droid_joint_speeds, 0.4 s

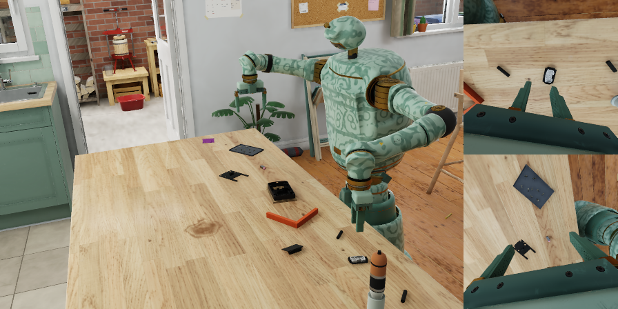R joints 106 59 -80 117 144 -126 18, 441 -269 1012, 0 0 -100, -100 8 0, 110. L joints 100 86 -100 85 120 -96 12, 421 583 872, -1 -1 -100, 27 96 -1, 38. Torso joints 260. Base. Camera 1079 1593 1566, -26 -89 -37, -95 30 -6

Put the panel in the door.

[0.00, 0.00, 0.00, 0.00, 0.00, 0.00, 0.00, 0.00, -0.27, -0.10, -0.09, -0.35, -0.05, 0.45, -0.51, 0.65, 0.000, 0.000, 0.000, 0.000]
